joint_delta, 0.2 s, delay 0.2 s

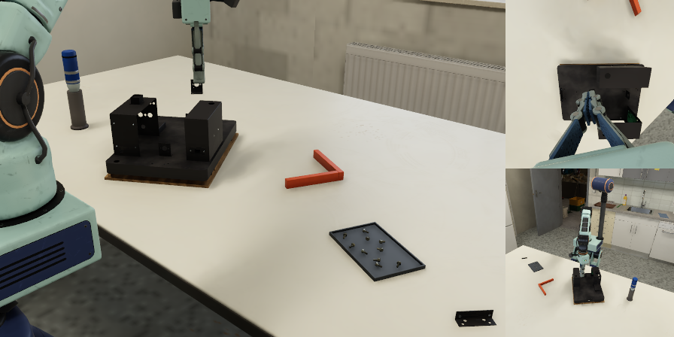R joints -26 45 -3 64 3 71 65, 594 254 189, 0 0 -100, -68 -74 0, 0. Torso joints 307. Base. Camera -203 -670 514, 66 62 -42, 69 -73 0

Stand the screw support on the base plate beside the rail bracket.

R461607479380521507644500 B500500500
